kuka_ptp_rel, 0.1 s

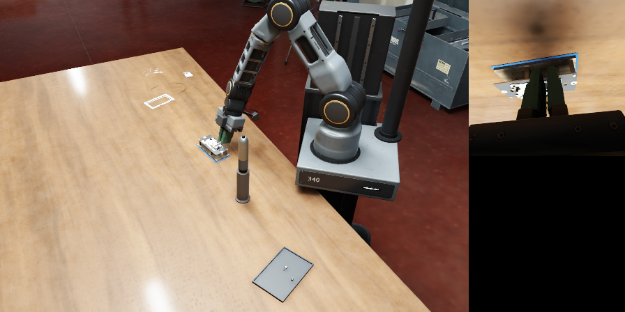R joints 106 32 126 51 22 -114, 10 -381 49, 24 -21 -95, 63 78 -1, 6. Torso joints 474. Base. Camera 1202 -32 934, -76 -20 -61, -25 97 0

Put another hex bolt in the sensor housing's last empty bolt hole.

PTP_REL {A1 -0.03, A2 0.10, A3 0.07, A4 0.35, A5 -0.12, A6 -0.35}
GRIP(5.8)
